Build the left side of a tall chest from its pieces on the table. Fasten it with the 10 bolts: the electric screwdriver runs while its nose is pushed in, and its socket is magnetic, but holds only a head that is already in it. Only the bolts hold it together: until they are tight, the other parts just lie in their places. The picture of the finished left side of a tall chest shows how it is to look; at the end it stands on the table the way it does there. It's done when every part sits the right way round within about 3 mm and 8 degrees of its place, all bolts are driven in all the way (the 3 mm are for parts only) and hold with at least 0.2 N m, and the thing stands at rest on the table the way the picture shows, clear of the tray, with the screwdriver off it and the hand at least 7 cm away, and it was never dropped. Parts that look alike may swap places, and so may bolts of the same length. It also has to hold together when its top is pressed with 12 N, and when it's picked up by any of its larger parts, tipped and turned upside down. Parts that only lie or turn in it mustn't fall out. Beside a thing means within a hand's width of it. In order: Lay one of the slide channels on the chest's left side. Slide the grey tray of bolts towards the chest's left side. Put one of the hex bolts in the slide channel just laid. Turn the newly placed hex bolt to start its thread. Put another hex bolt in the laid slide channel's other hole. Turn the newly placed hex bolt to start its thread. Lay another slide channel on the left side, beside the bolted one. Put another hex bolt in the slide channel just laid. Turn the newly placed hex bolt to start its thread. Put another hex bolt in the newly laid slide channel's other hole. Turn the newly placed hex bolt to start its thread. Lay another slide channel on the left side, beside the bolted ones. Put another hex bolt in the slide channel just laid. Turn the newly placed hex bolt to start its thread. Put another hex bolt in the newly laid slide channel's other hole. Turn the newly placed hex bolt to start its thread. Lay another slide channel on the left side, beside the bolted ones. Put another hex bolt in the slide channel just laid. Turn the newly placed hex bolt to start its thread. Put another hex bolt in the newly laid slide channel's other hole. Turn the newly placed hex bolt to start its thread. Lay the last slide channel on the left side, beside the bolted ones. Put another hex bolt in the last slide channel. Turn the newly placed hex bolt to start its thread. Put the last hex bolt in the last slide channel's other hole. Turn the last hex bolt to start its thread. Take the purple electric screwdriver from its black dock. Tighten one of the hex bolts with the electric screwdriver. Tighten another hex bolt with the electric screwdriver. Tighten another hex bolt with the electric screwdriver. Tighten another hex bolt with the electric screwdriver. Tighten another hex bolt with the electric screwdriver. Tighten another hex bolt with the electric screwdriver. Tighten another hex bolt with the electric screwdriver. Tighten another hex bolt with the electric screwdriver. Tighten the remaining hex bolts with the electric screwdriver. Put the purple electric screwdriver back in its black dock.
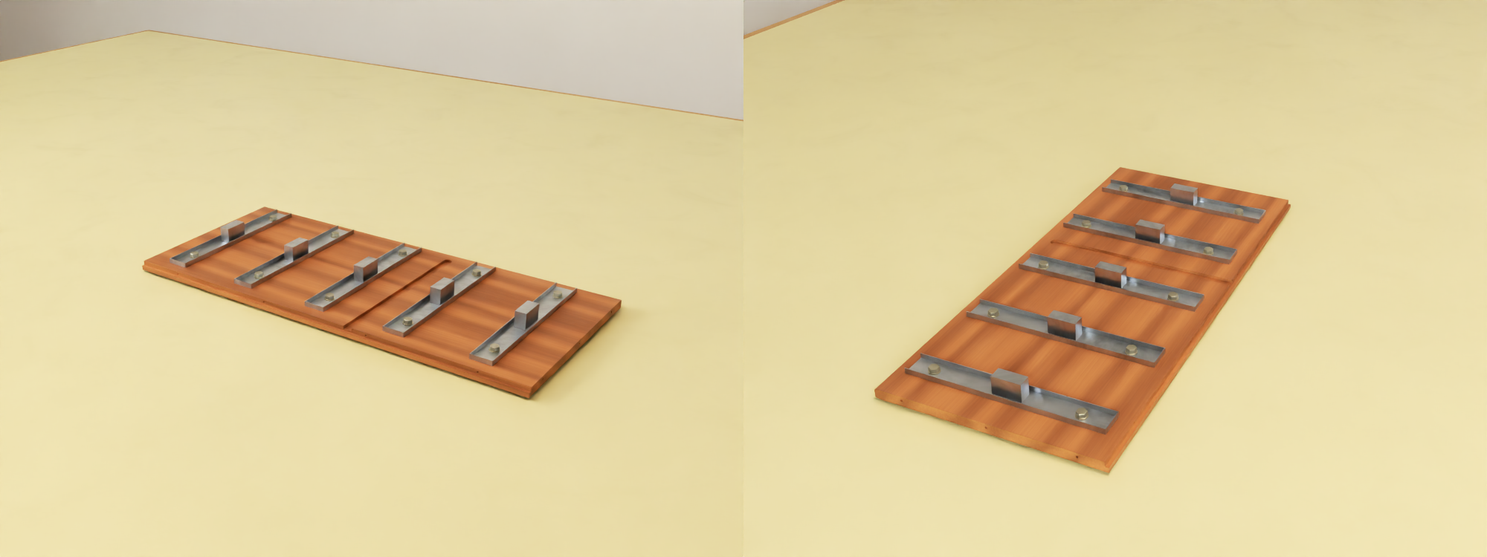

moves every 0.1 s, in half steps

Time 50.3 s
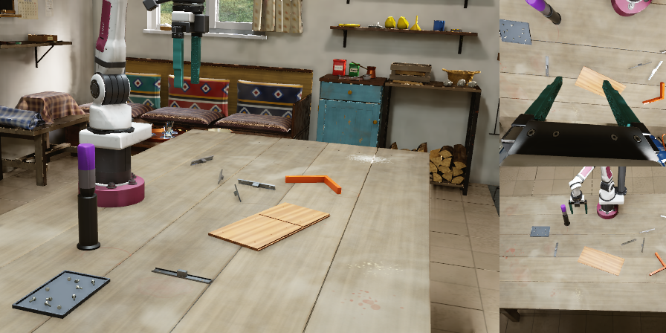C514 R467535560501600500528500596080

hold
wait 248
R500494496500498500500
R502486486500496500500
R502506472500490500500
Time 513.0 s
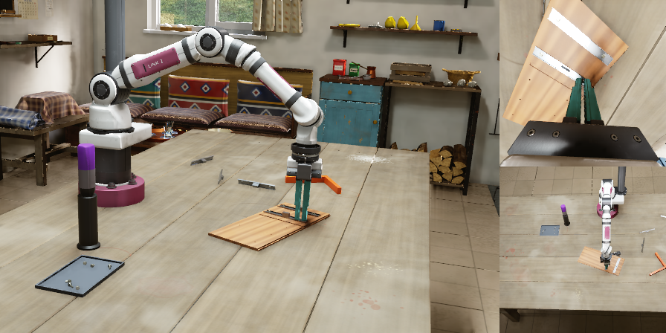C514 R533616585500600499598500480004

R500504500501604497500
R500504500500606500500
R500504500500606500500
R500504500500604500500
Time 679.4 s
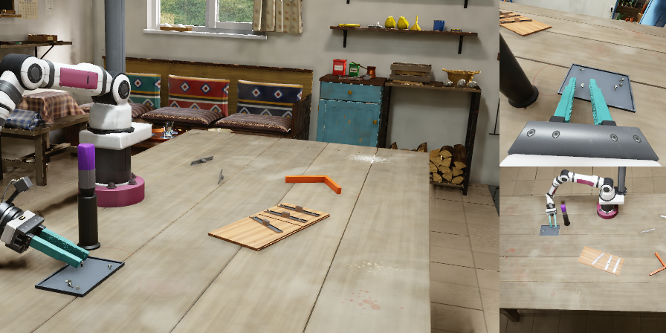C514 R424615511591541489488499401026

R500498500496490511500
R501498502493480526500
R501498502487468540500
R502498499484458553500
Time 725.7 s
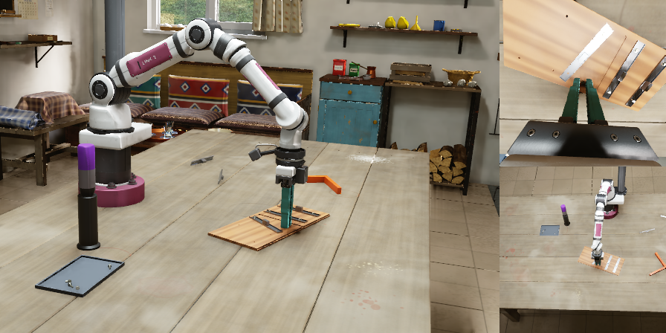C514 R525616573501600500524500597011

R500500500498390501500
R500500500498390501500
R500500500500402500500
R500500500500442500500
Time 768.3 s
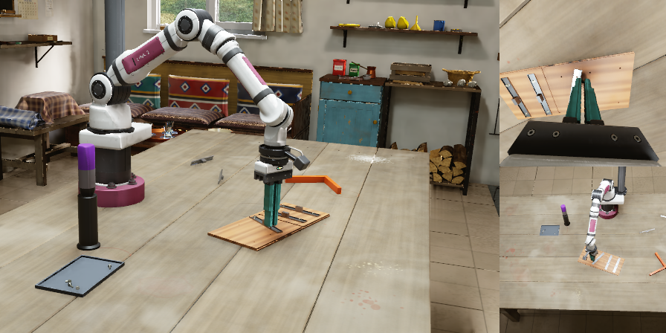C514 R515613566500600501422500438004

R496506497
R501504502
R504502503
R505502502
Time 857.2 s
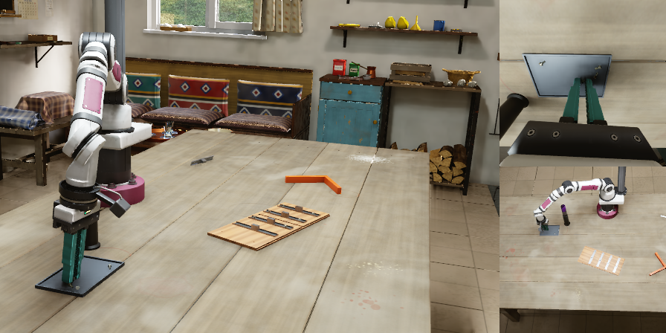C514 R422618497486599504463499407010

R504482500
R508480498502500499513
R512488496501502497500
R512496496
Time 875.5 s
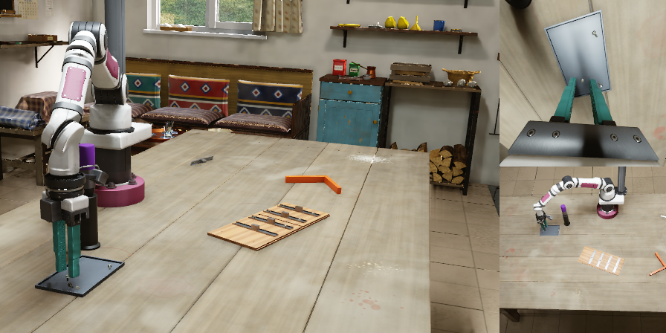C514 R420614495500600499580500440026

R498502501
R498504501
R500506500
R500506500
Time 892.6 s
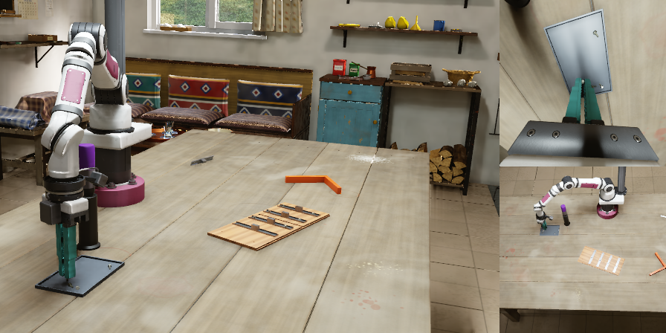C514 R420615495500600499580500440005

R513466509500486500500
R534462519500466500500
R562468529502446499500
R576474540502430499500
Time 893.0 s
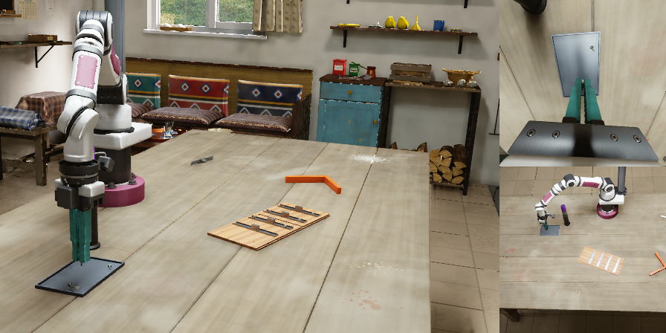C514 R428608499500600499592499462005

R579478545502418499500
R574484545502412499500
R570490545502412499500
R567496544502412499500
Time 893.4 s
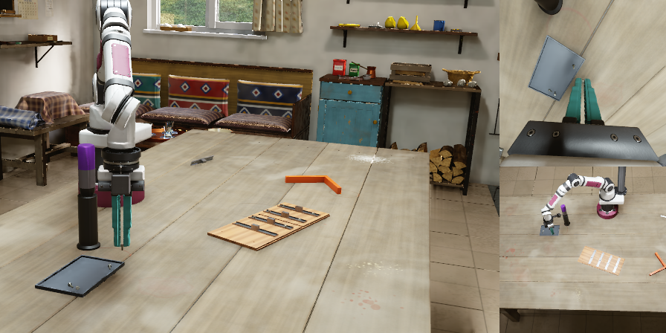C514 R445604508500600499597500525005

R563498544502412499500
R560498544502412499500
R559498542502412499500
R558498540500412500500
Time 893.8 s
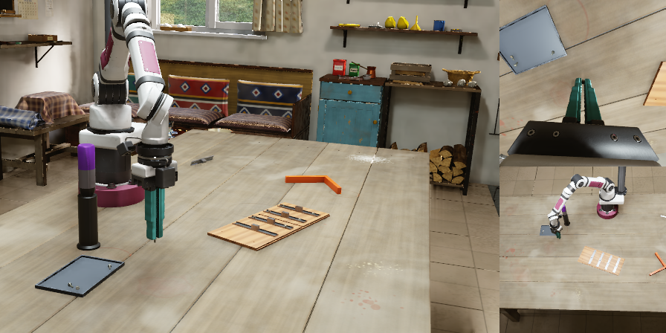C514 R458604518501600500560500580005

R556500544500412500500
R554500544502412499500
R553502543502412499500
R550504542502412499500
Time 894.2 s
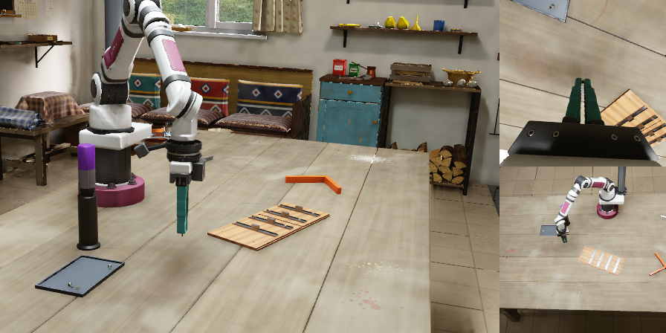C514 R471604527500600500497500600005

R550506542502412499500
R553504543502414499500
R553502543500414500500
R554502544501412497500
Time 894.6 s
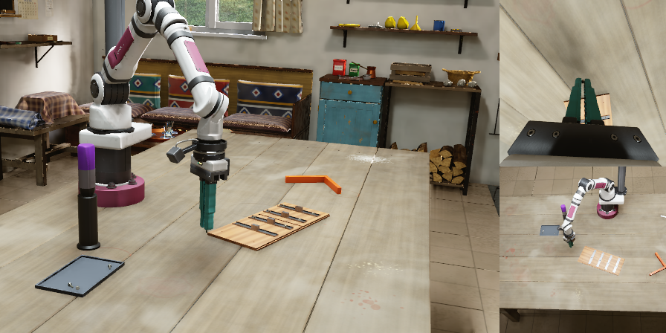C514 R482605537499600500436499577005

R555504546501412497500
R556506548502412499500
R558504549502412499500
R563506553501414497500
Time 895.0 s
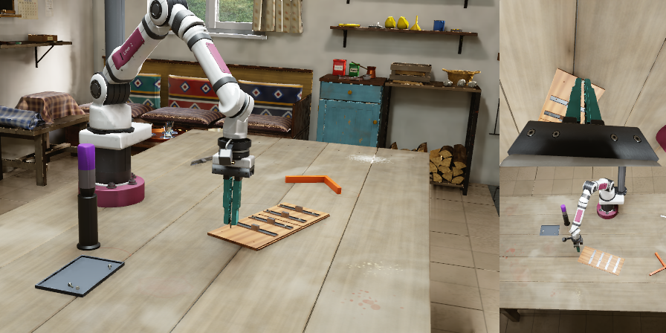C514 R495606548499600500402499519005

R567510558501414497500
R567512558502420499500
R564512555502432499500
R551516544501448497500
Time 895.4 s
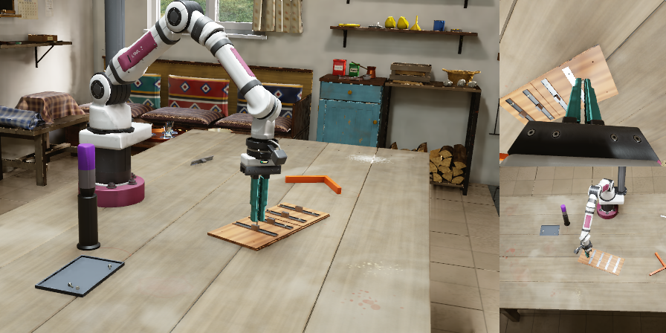C514 R509608560499600500408499461005

R535522529501462497500
R519518515501478497500
hold
hold
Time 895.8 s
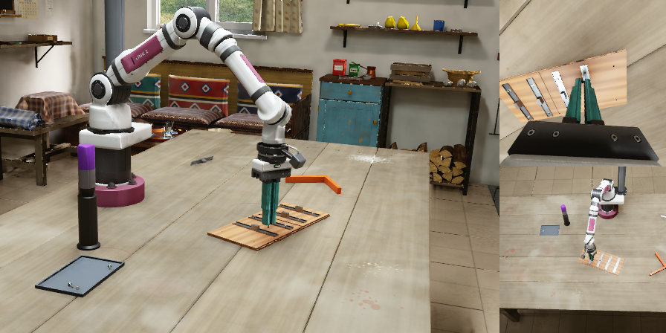C514 R514612565500600500417500444005

hold
hold
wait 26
R501502497
R504502491
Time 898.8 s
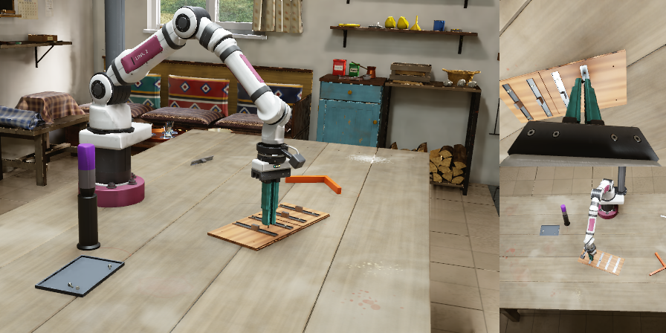C514 R514612564500600500417500445005

R504504487
R504508487
R504510489
R501508493
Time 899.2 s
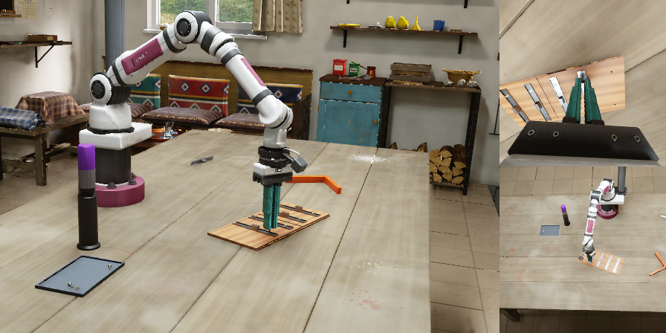C514 R515613561500600500417500445005

hold
hold
hold
R502500499
hold
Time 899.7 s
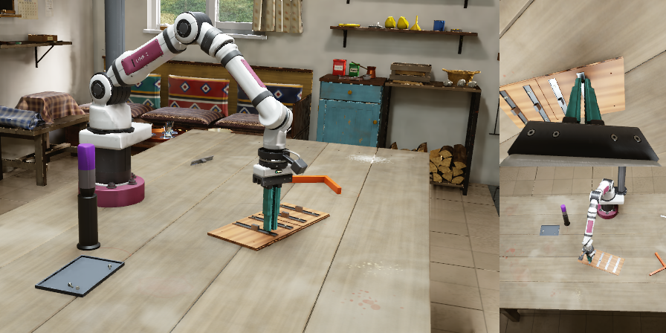C514 R515614561500600500417500445005

hold
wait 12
R498502501
R499504503
R501504502
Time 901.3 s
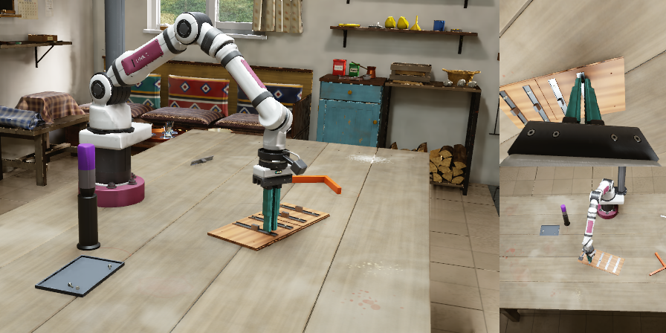C514 R515614561500600500417500445005

R502504499
hold
R500504500
R500504500
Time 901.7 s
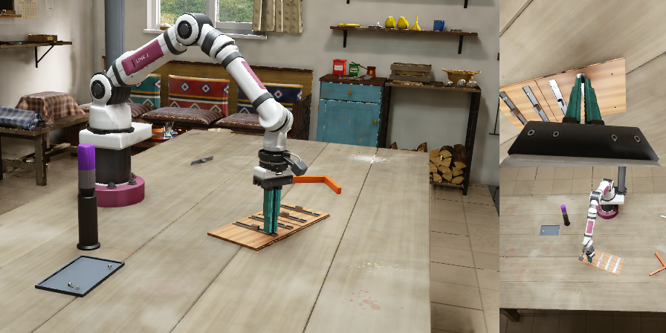C514 R515615561500600500417500445005

R500504500
R500504500
R500500500
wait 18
R500502500
R501504502
R501506502
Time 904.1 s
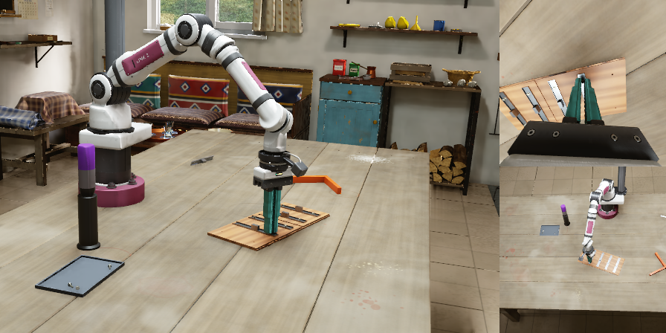C514 R515615561500600500417500445005

R499506503
hold
R498504501
hold
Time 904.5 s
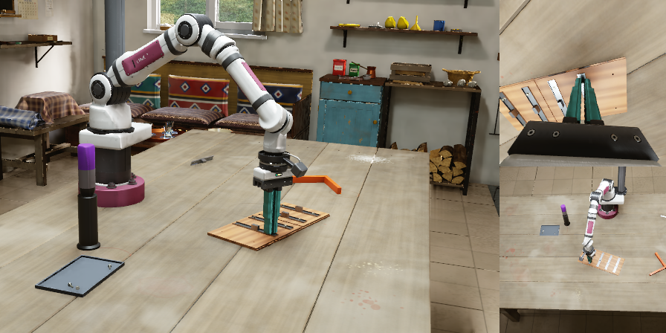C514 R515615561500600500417500444004

R497502499
R499504498
hold
R502504499
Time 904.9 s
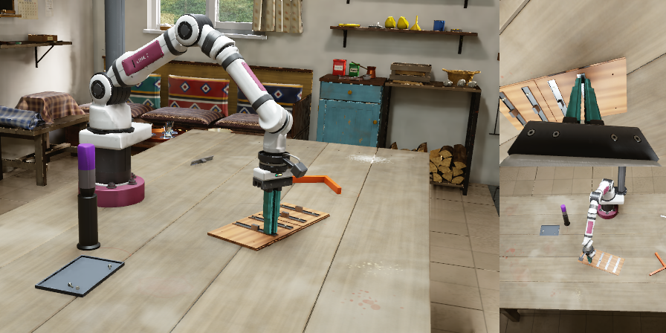C514 R515615561500600500417500445004

hold
hold
R502504499
hold
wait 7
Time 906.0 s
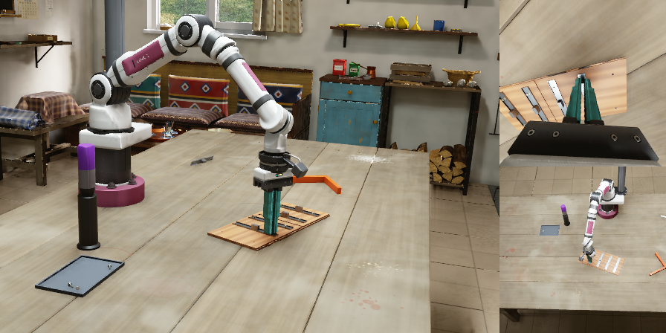C514 R515616561500600500417500445004

R503504501500524500500
R501504502500566500500
R501502502500594500500
R501504502500602500500
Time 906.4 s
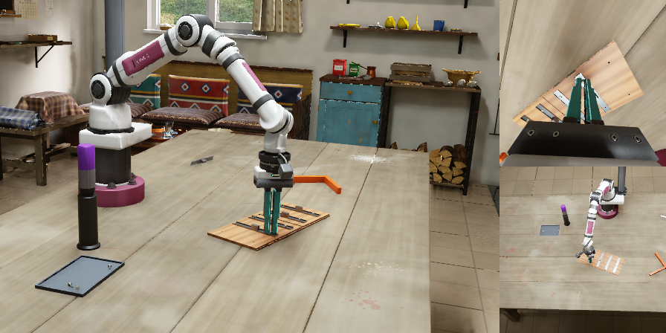C514 R515616561500600500400500493004

R500504500500604500500
R500504500500606500500
R500504500500606500500
R501504502500604500500
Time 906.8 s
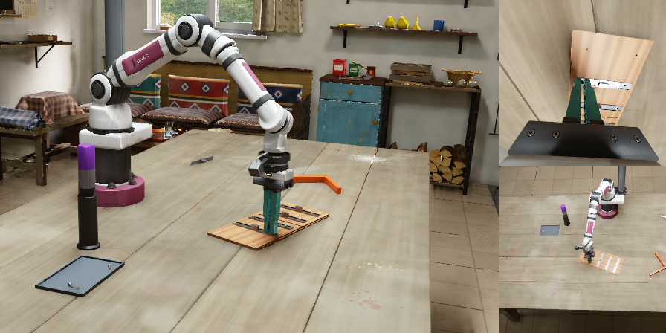C514 R515616561500600500425500566004

R501504502500604500500
R501504502502604499500
R500504500502604499500
R500504500500606500500
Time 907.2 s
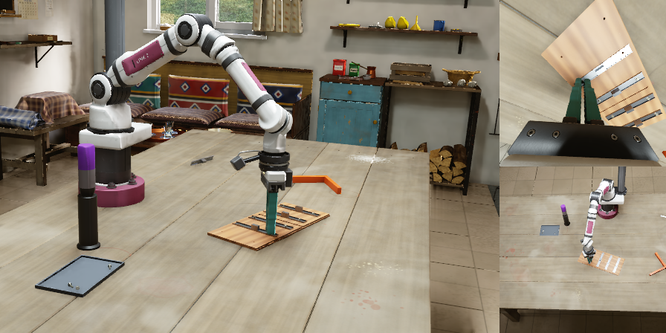C514 R515616561501600500494500600004

R500504500500606500500
R502504499500604500500
R502504499500604500500
R500504500499604498500
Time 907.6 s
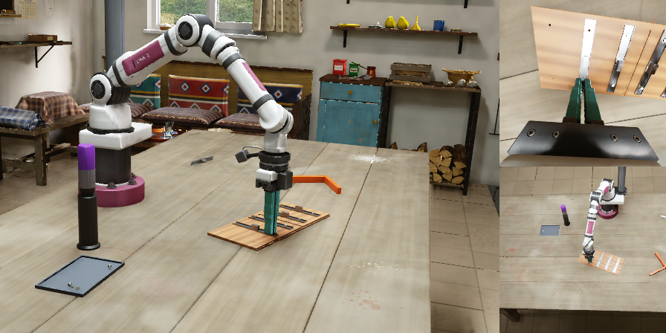C514 R515616560501600500566500575004

R500504500499606498500
R500504500502606499500
R500504500502604499500
R500504500500604500500
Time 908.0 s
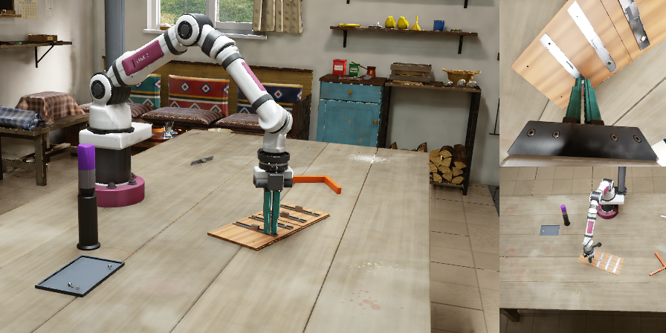C514 R514616561501600500600499505004

R500504500500606500500
R500504500500606500500
R500504500500604500500
R500504500500604500500
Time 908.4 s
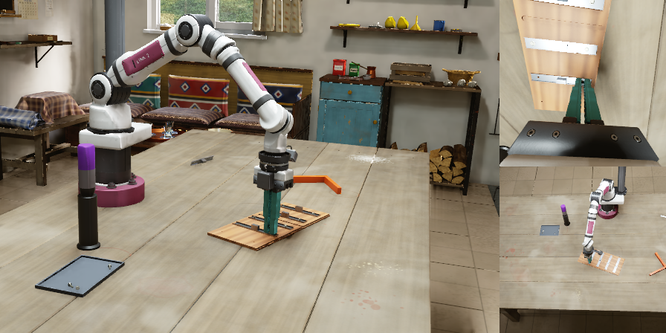C514 R514616561500600499574499433004

R500504500500606500500
R500504500500606500500
R500504500500604500500
R500504500500604500500
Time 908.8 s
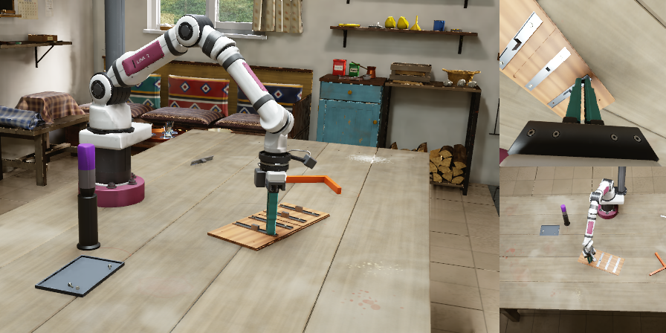C514 R514616561500600500504500400004

R500504500500606500500
R500504500500606500500
R500504500500580500500
R500504500500538500500
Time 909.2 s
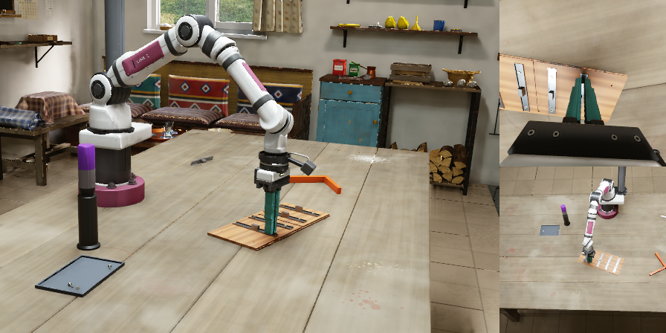C514 R515616561500600500443500418004

hold
R500504500500502500500
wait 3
R500502500
R500500500500500500514
R500500500500500500507
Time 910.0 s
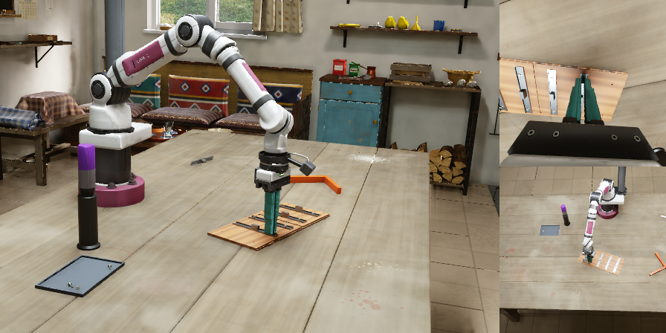C514 R515616561500600500442500419004

hold
hold
R500500500500492500500
R500500500500454500500
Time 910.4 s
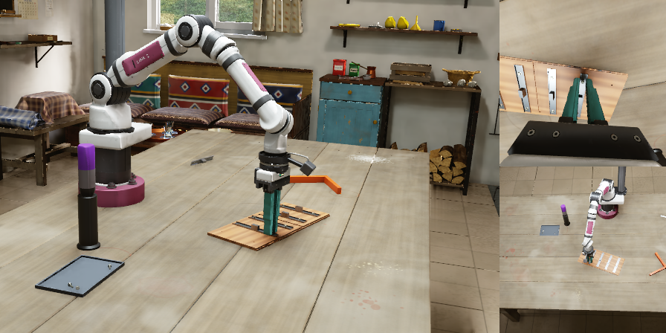C514 R515616561500600500448500415011

R500500500500414500500
R501500502500394500500
R501500502500390500500
R500500500500390500500
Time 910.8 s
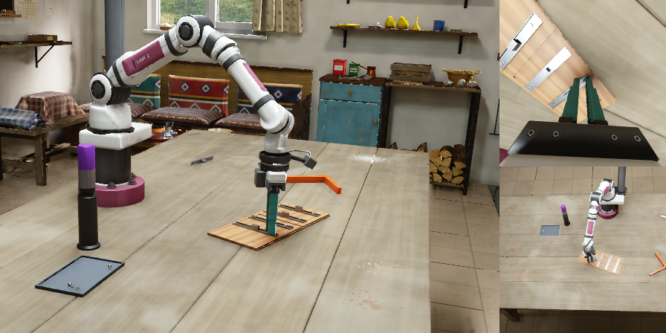C514 R514616561499600500524500403011

R498500501502390499500
R498498501502390499500
R500498500500390500500
R500500500500390500500
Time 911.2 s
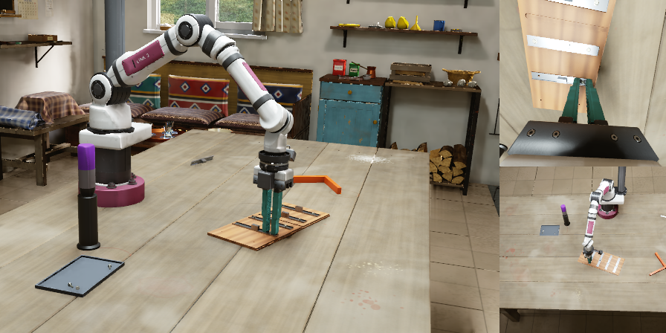C514 R514615561500600500588500453011

R500502500500390500500
R499502498500390500500
R499500498500392500500
R500500500500392500500
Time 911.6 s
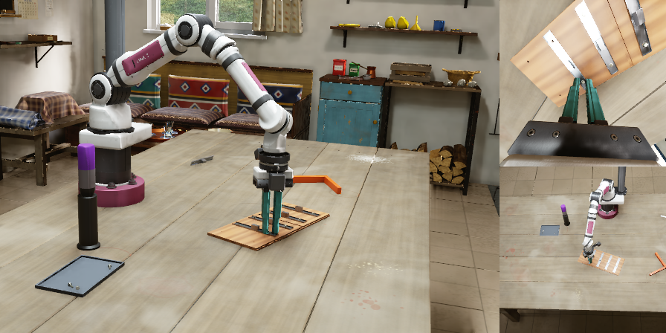C514 R514616561501600500594499534011

R500500500498390501500
R500500500498390501500
R501500502500390500500
R500500500501390502500
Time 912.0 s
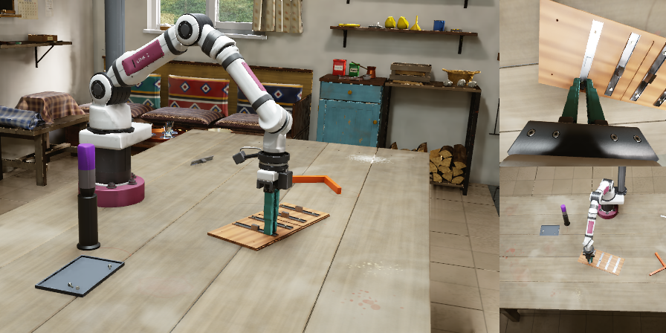C514 R515616561501600500538500593011

R500500500500390500500
R500500500500390500500
R500500500500398500500
R500500500500436500500
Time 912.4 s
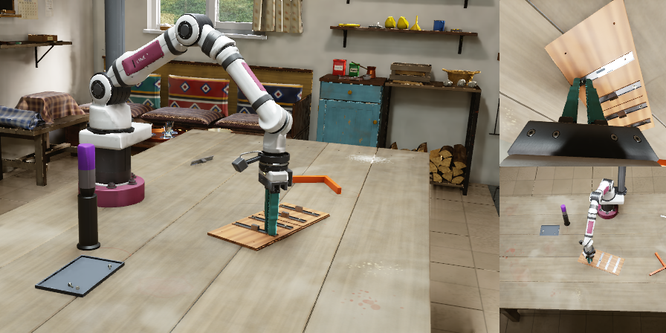C514 R515616561501600500463500593011

R500500500498478501488
hold
hold
R500500500
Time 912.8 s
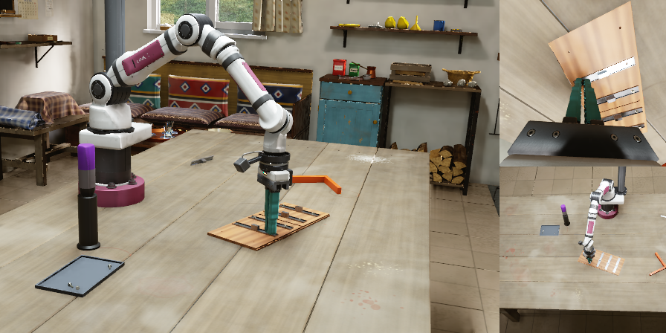C514 R515616561500600499459501591004

hold
hold
hold
hold
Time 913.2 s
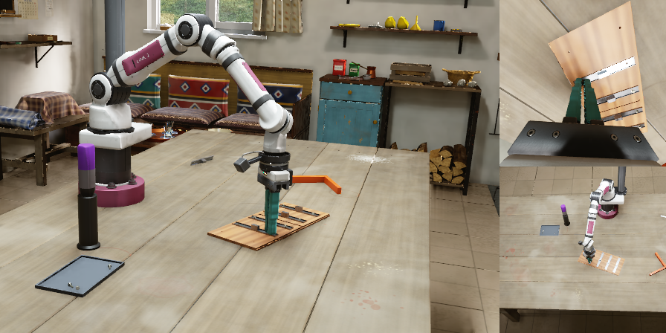C514 R515616561500600500459501591004

hold
hold
hold
R500500500502512499500
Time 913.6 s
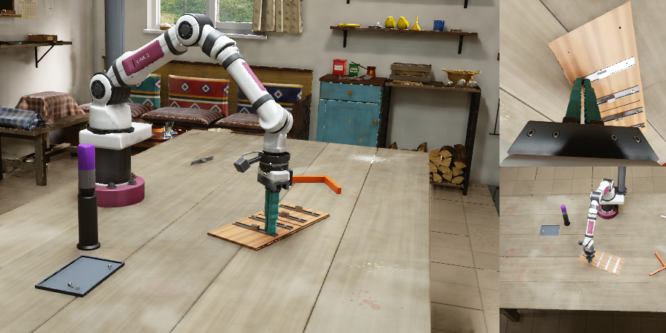C514 R515616561500600500460500592004

R500502500502550499500
R500504500500584500500
R500506500500598500500
R500506500500600500500
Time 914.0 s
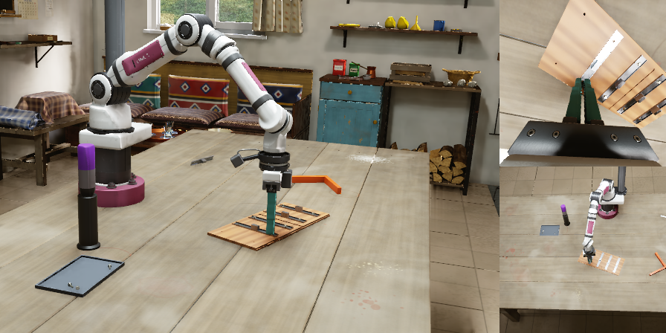C514 R515616561501600500521500598004

R500504500500600500500
R500504500500600500500
R500504500501600497500
R500504500501600497500
